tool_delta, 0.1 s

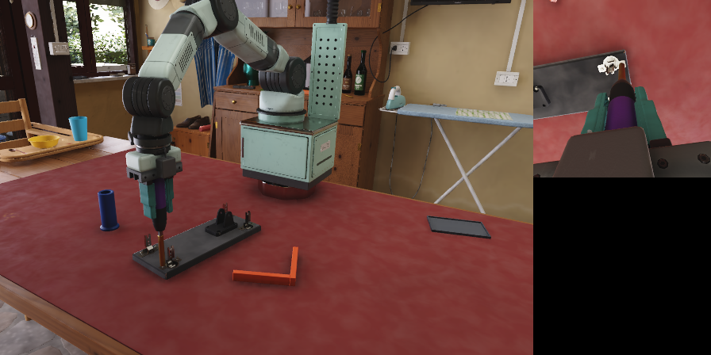R -211 324 727, 0 100 0, -63 1 -78, 30. Camera 1240, 1 33 94, 100 -2 0

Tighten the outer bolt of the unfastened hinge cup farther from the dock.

R500500503500500500471
